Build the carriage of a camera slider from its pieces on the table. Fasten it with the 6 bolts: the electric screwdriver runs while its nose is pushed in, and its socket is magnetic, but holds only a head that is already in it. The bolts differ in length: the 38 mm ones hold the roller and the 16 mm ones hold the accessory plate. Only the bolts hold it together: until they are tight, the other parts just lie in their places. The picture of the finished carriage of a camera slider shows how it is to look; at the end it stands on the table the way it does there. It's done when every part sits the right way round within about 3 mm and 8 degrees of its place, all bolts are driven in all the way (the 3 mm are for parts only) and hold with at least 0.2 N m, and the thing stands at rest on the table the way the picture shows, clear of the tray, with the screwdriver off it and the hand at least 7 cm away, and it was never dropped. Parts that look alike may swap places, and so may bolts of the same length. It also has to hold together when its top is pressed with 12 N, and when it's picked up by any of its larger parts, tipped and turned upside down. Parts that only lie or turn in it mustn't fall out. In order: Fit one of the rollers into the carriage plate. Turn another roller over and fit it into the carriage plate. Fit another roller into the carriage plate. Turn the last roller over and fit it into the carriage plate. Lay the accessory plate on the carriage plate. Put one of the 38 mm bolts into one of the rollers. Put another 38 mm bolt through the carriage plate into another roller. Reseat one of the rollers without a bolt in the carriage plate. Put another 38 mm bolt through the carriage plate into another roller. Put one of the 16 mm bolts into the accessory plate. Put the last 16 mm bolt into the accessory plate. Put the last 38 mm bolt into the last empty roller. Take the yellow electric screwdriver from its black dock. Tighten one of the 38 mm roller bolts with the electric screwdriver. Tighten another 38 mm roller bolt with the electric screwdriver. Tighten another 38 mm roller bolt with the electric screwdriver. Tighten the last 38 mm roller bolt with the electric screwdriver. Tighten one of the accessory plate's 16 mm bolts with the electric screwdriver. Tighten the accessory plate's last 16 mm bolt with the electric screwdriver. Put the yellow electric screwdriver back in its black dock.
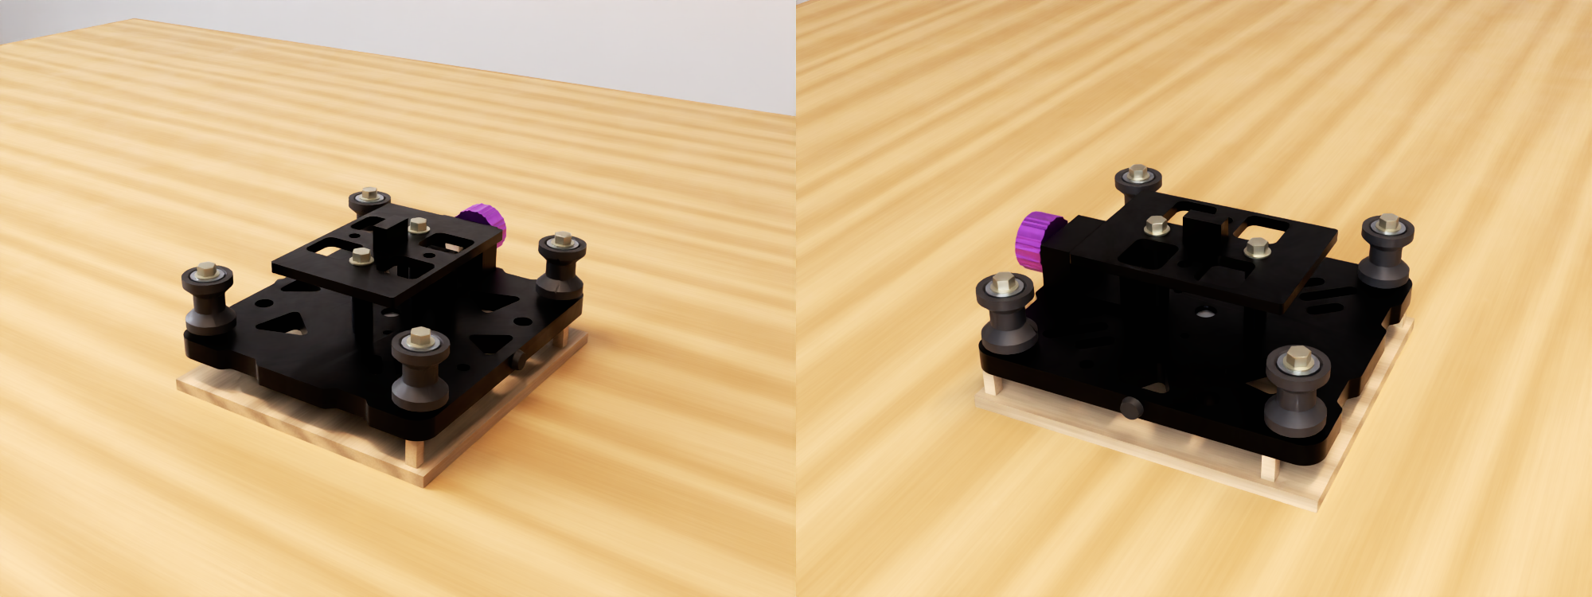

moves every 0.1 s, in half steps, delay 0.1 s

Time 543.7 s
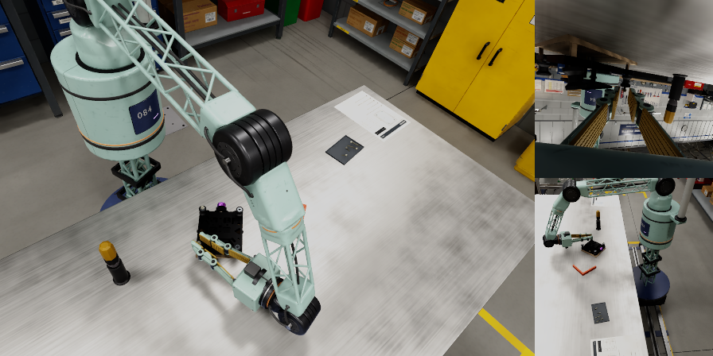C550 R474732377418507557443504418019e504622369

hold
hold
R505494496
R514488491
R522482485
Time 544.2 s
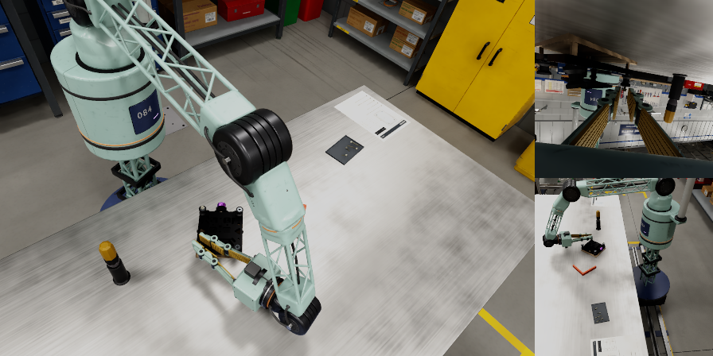C550 R475731376418507557443504418019e504621369

R526478484
R517484487
hold
hold
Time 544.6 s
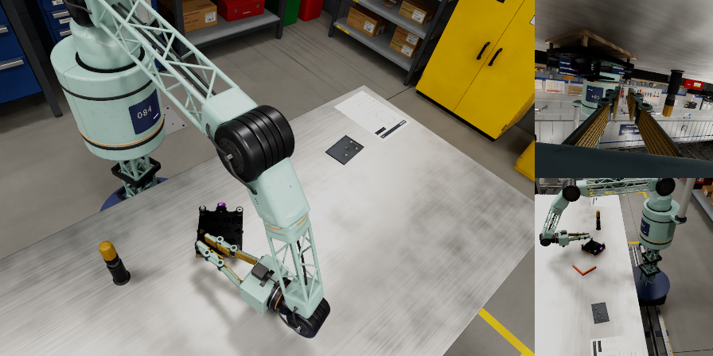C550 R479728373418508557443504418019e505620370

hold
hold
hold
hold
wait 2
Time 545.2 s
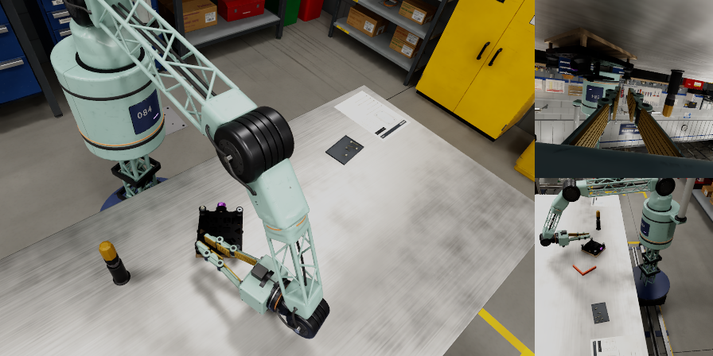C550 R479728373418507557443504418019e505621370

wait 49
R500498500
R500486500
R509476501497500499525
R536474506493498492500
R564480511486498484500
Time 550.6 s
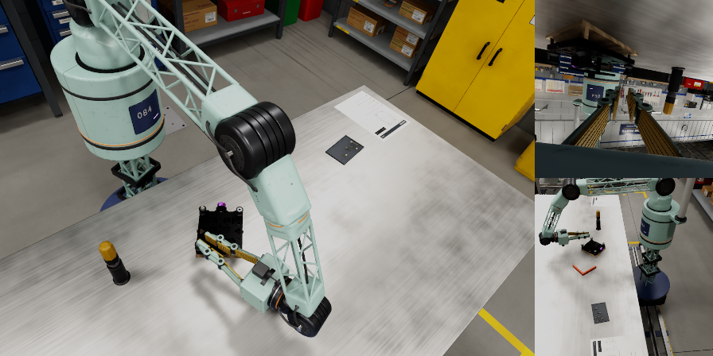C550 R480725373418508557443503418021e505618370

R586488513481500477500
R592498513478502474500
R588510513481504477500
R573518514487504481500
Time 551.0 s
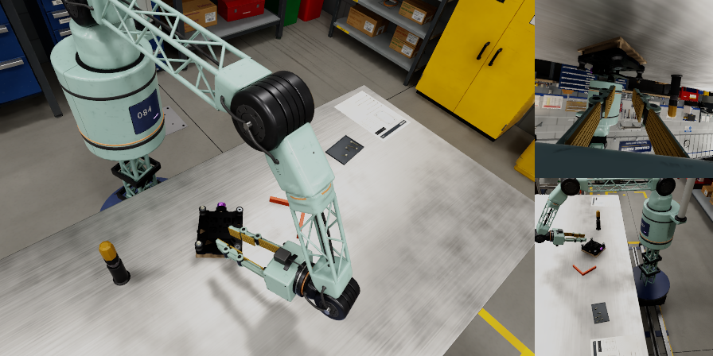C550 R497723376420527554444501417044e512605377

R539528509493502488500
R512528504
R498518501
hold
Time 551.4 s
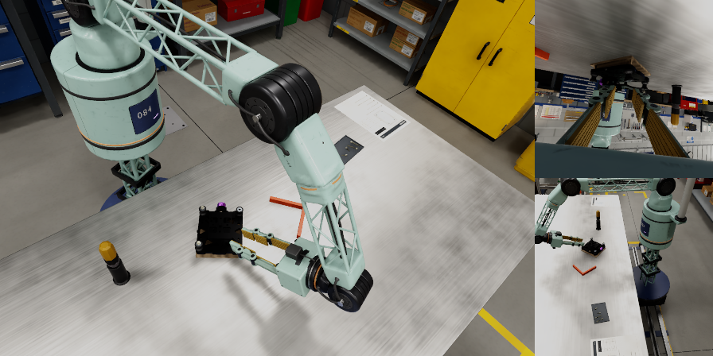C550 R504728378422535552444501417044e516603381

hold
hold
hold
hold
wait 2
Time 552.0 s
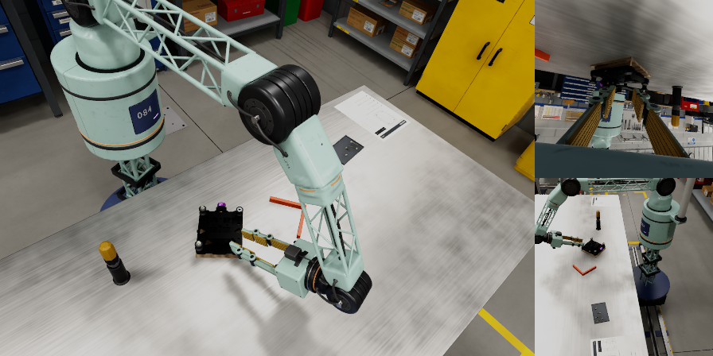C550 R504728378423535553444501417044e516603380

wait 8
R498502501
R497506497
R496510495
R495512493
R496512495
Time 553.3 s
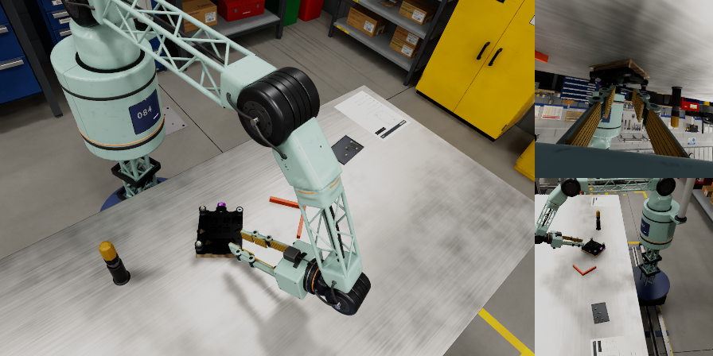C550 R503730377423535553444501417044e515604380

R497510497
R500510500
R501512502
R501512502
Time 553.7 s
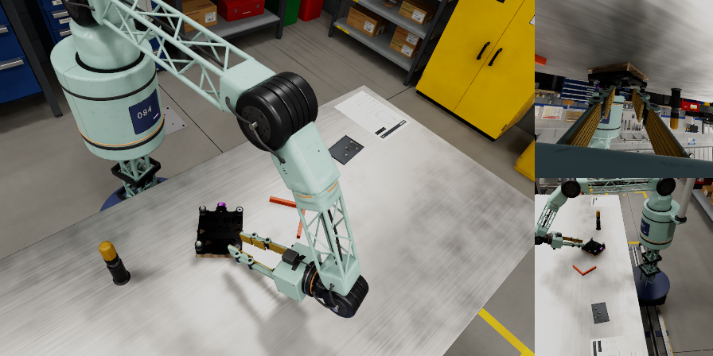C550 R503732377423535553444501417044e515607379

R500512500
R500510500
R498512501
R498510501
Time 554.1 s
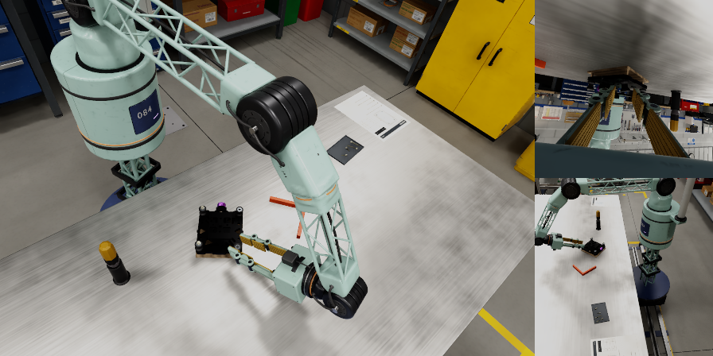C550 R503734377423535553444501417044e515609379

R500510500
R499510498
R499510498
R500508500
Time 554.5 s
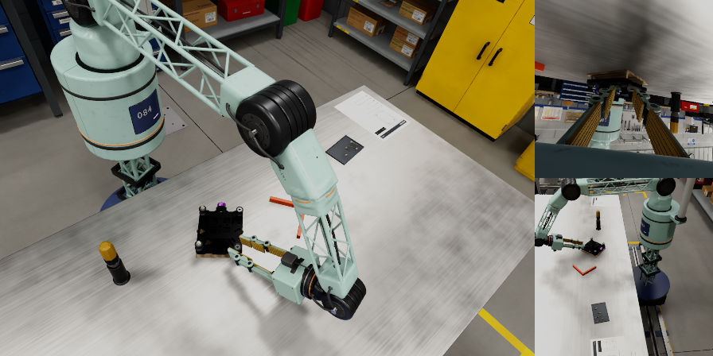C550 R503736377423535553444501417044e515611379

R500504500
hold
hold
hold
hold
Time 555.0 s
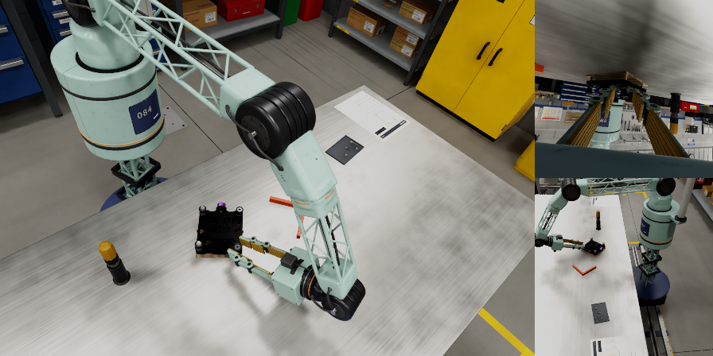C550 R503737377423535553444501417044e515612379

R500500500500500500466
hold
hold
hold
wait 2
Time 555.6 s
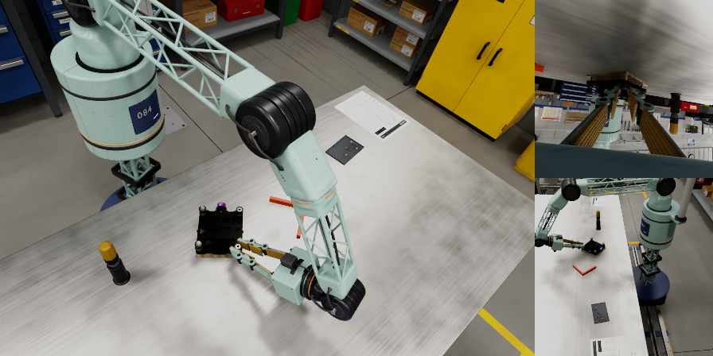C550 R503737377423535553444501417023e515612379

R500498500
R500488500
R500476500
R498462501
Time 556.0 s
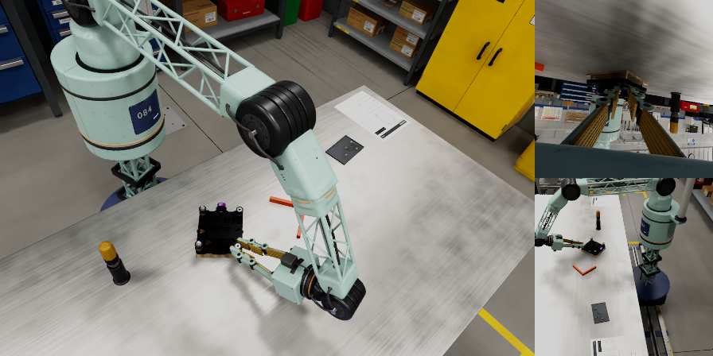C550 R503736377423535553444501417023e515611379

R499458503
R499470503
hold
hold
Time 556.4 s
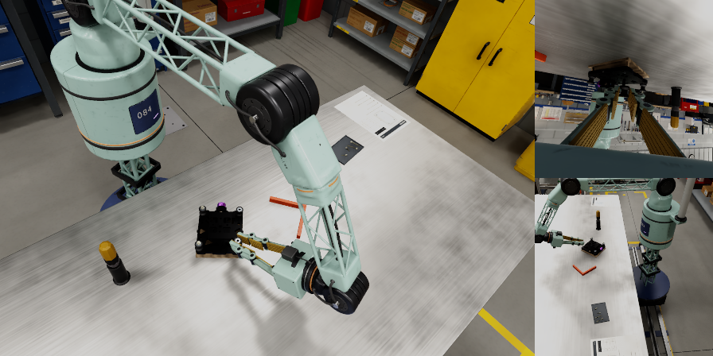C550 R502729377423536553444501417023e515603379

hold
hold
hold
hold
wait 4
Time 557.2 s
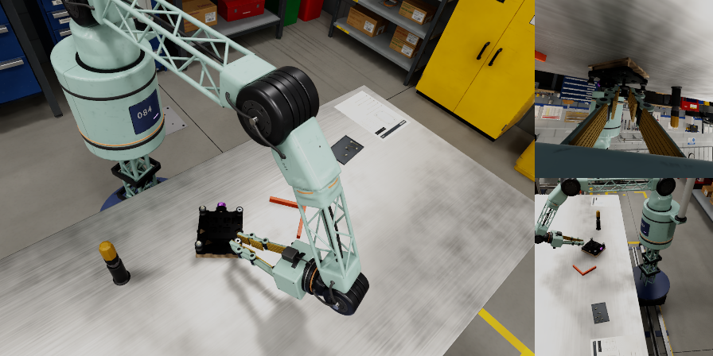C550 R502729377423535553444501417023e515604379

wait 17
R500498500
R502488499
R508482504
R531494514500496500500
R556514524500492500500
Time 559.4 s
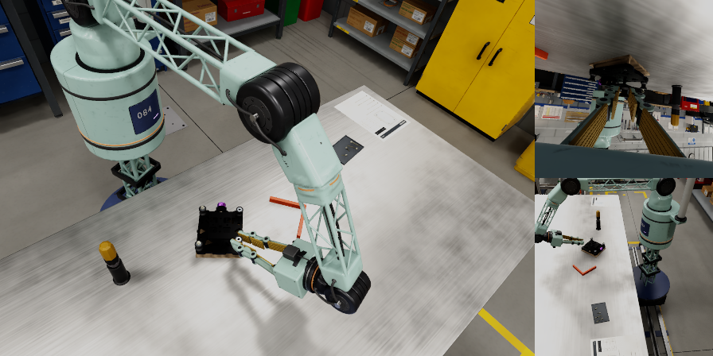C550 R503727377423536553444501417023e515602379

R568532528501490502500
R566542529501490502500
R555550527500494500500
R542554521500496500500
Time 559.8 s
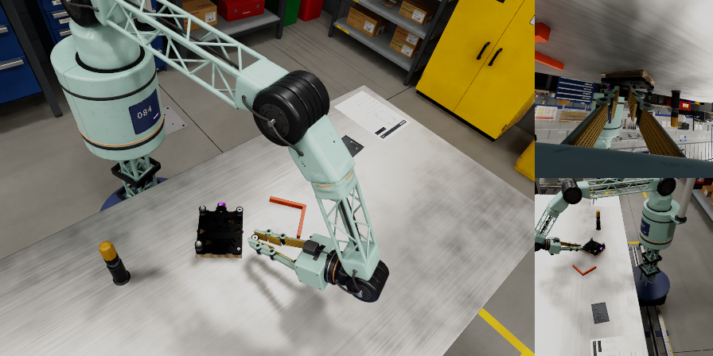C550 R517733383419535547450501414023e523611388

R522546513
R508534505
R501516502
hold
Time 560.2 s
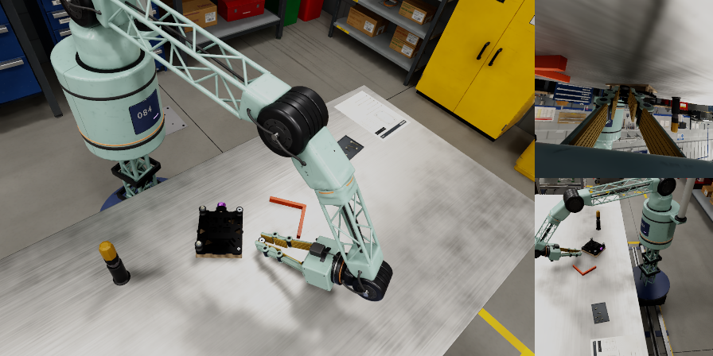C550 R521741385418534546451500413023e526624393

R500500500499500498500
hold
hold
hold
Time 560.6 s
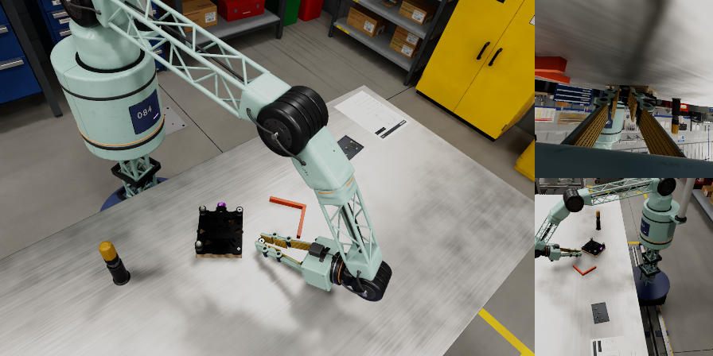C550 R521742385419535546451501413023e526623392

hold
R500504500
R498508501
R498510501
R498510501
R500510500
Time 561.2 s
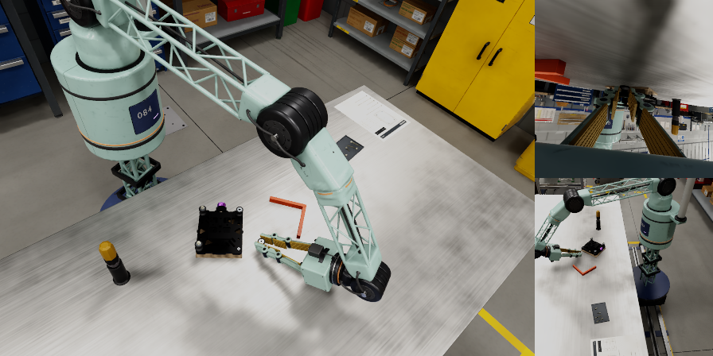C550 R521743385419535546451501413023e525625392

R500510500
R500508500
R501506502
R500506500
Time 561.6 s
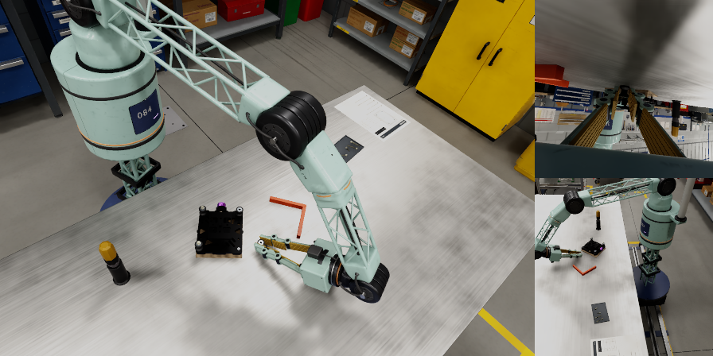C550 R521745385419535546451501413023e525627393

R500506500
R500500500
hold
hold
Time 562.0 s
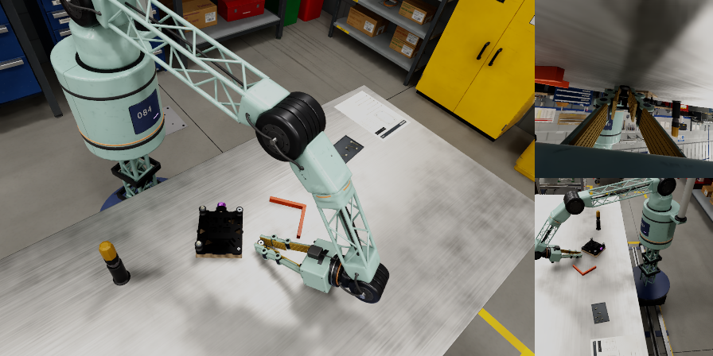C550 R521745385419535546451501413023e525627393

hold
hold
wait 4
R499500498500500500517
hold
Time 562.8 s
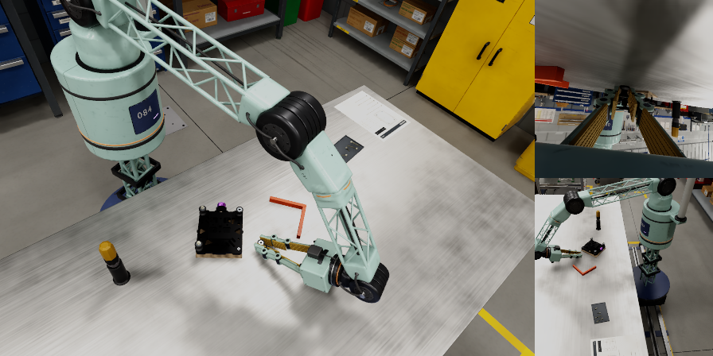C550 R521745385419535546451501413023e525627393

hold
hold
R500496500
R501486502
R501472502
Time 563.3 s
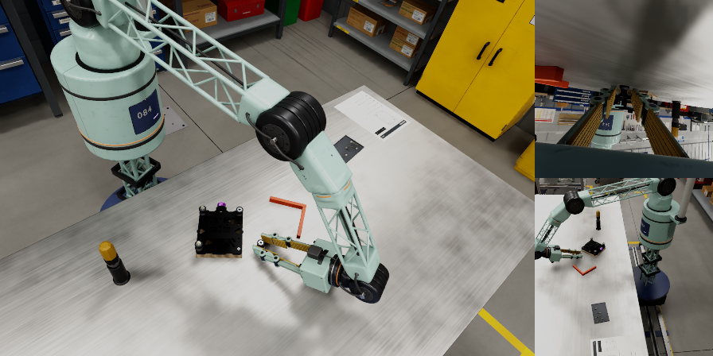C550 R521745385419535546451501413040e525627393

R501460502
R500462500
R500478500
hold
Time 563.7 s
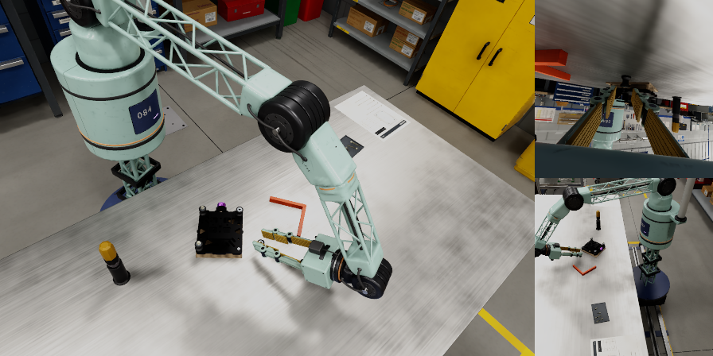C550 R521738386419536546451501413040e526619392

R500500500
hold
R500500500
hold
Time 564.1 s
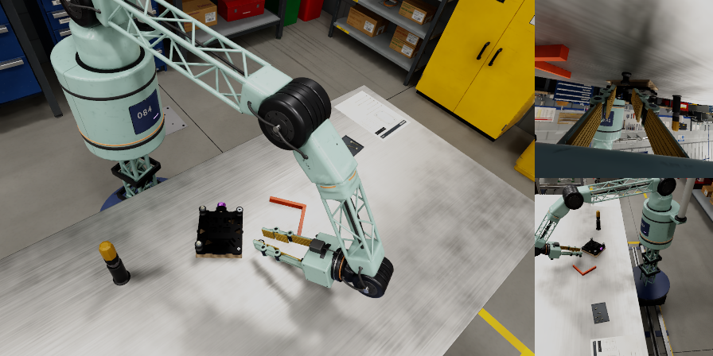C550 R521737386419535546451501413040e526618392

hold
hold
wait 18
R500486500
R501466502
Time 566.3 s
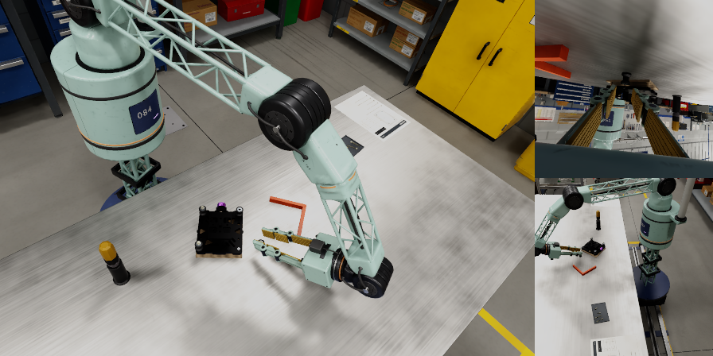C550 R521737386419535546451501413040e526618392

R503480501
R501518497
R499536496
R497520499
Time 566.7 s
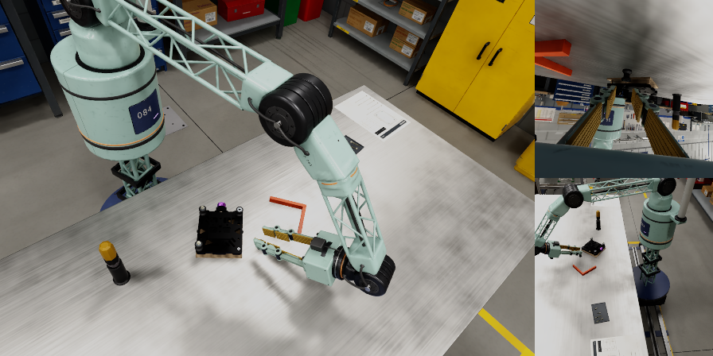C550 R521737385419536546451501413040e526616392

hold
hold
hold
hold
hold
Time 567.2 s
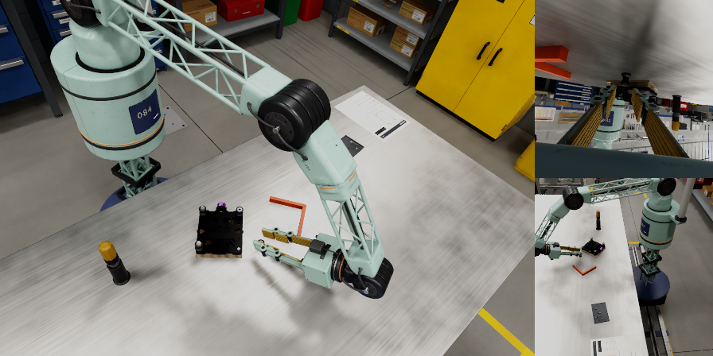C550 R521738385419535546451501413040e526619392

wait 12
R500504500
R500508500
R502510499
R502510499
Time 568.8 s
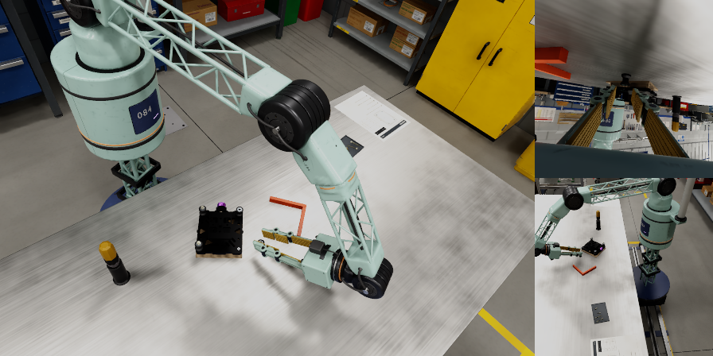C550 R521738385419535546451501413040e526620392

R500512500
R498512501
R500512500
R500512500
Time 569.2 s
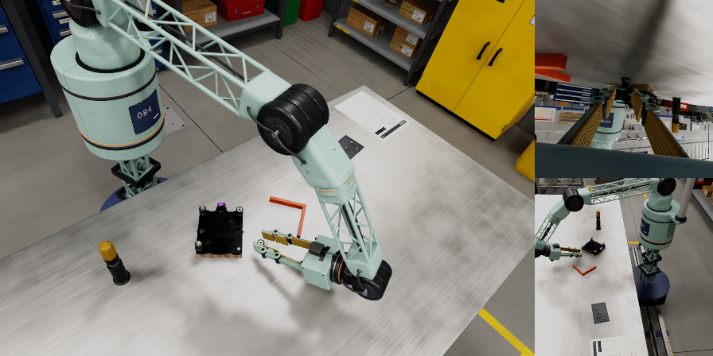C550 R521741385419535546451501413040e526622392

R500512500
R501510502
R501510502
R501512502
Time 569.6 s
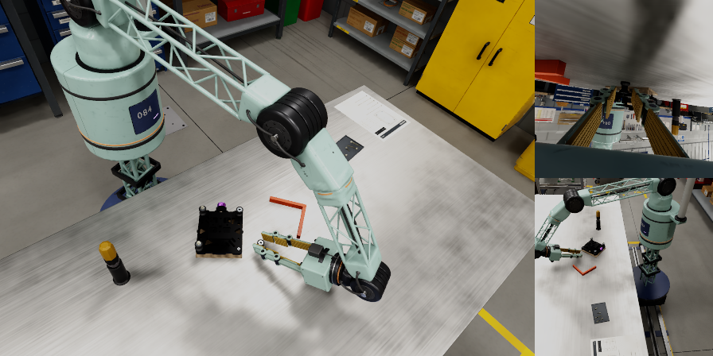C550 R521743385419535546451501413040e526625393

R500514500
R500514500
R500514500
R500500500
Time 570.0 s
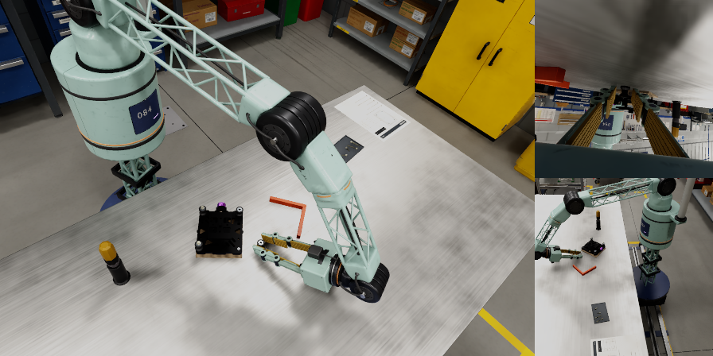C550 R521746386419535546451501413040e525628393

hold
hold
hold
hold
